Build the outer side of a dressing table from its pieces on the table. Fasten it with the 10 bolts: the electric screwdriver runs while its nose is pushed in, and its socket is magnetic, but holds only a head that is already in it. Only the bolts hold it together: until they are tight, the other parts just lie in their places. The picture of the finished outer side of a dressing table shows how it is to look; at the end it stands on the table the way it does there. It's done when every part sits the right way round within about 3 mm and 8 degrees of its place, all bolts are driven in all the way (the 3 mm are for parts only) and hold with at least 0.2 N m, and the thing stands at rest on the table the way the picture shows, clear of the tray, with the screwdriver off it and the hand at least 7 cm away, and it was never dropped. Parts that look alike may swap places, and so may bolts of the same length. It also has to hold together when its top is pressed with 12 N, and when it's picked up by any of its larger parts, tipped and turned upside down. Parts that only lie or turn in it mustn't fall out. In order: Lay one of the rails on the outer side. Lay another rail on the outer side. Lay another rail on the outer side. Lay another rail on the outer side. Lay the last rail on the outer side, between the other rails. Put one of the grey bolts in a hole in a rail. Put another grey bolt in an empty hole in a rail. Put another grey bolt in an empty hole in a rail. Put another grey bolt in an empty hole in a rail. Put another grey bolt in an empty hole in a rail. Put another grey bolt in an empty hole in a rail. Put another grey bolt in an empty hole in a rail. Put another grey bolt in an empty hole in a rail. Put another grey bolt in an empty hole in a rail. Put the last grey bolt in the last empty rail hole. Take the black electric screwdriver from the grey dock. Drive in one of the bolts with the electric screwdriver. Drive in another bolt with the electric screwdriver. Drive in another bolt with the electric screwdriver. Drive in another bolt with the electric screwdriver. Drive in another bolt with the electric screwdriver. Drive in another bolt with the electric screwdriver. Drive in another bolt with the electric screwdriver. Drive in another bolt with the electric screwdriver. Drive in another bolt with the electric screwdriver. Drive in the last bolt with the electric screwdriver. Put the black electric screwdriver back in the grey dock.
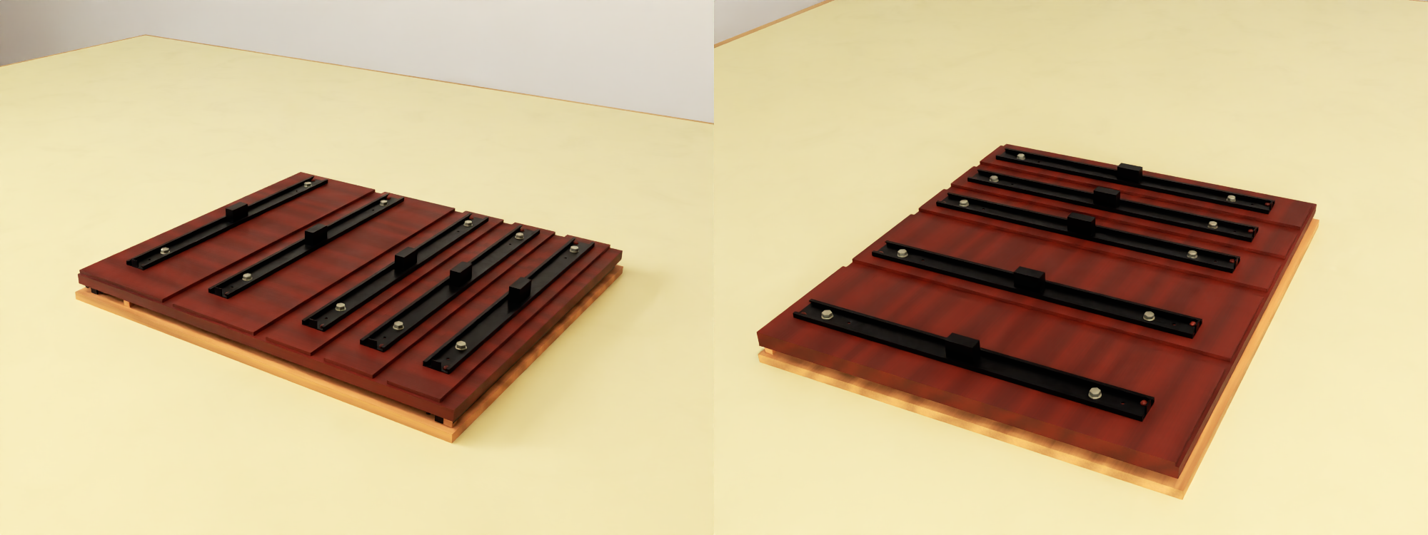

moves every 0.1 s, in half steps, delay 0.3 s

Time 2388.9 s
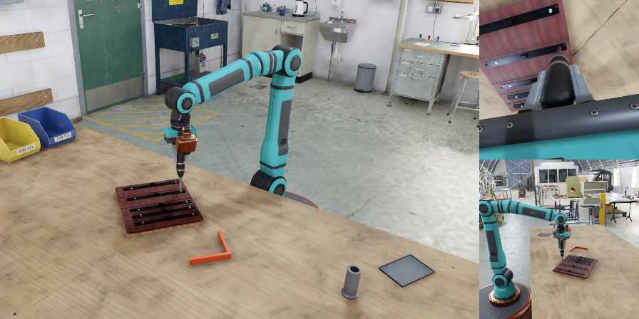C525 R455676616500600500593500537032

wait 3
R502498501
R502480501
R504462489
R512456458
R521458424
R526474407
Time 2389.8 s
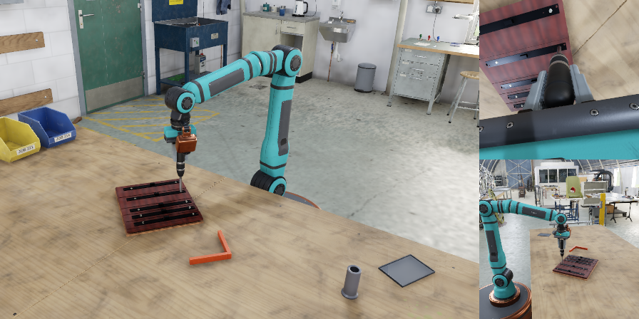C525 R455675616500600500593500537032

R524488411
R520500433498500499500
R512508458
R506512479
